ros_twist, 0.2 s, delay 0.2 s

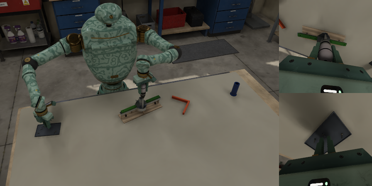R 478 -492 32, 0 0 -100, 65 76 0, 12. L 513 119 211, 1 0 -100, 26 -97 0, 36. Base. Camera 1556 -194 1159, -72 20 -66, 27 96 0

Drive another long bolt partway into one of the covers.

right_twist: {linear: {x: 0.000, y: 0.000, z: 0.000}, angular: {x: 0.00, y: 0.00, z: 0.00}}
right_gripper: {position: 0.012}
left_twist: {linear: {x: 0.002, y: -0.001, z: -0.003}, angular: {x: 0.00, y: 0.00, z: 0.00}}
left_gripper: {position: 0.026}
cmd_vel: {linear: {x: 0.000, y: 0.000}, angular: {z: 0.00}}
